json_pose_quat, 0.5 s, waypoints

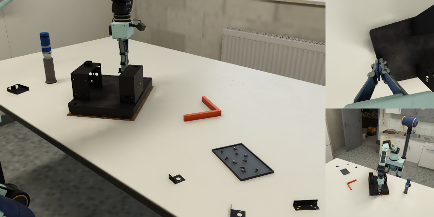R 656 41 83, 1 0 -100, -84 -54 -1, 0. Base. Camera -207 -976 514, 66 62 -42, 68 -73 0
{"arm": {"position": [0.656, 0.041, 0.083], "rotation": [0.002, -0.879, 0.478, -0.003], "gripper": 0.000}, "base": [0.000, 0.000, 0.000]}

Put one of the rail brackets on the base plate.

{"arm": {"position": [0.657, 0.040, 0.077], "rotation": [0.002, -0.877, 0.481, -0.002]}}
